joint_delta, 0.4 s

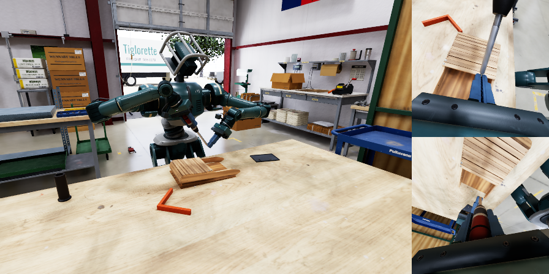R joints 86 54 -66 124 -69 74 -53, 356 -85 261, 0 58 -81, -82 -47 -34, 30. L joints 71 48 -79 125 -89 51 -19, 356 15 139, 0 -71 -71, -100 0 0, 2. Torso joints 323. Base. Camera 1267 -503 512, -84 46 -30, 48 88 1

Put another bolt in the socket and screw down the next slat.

R500500500500500500500470 L500500500500500499500514 B500500500
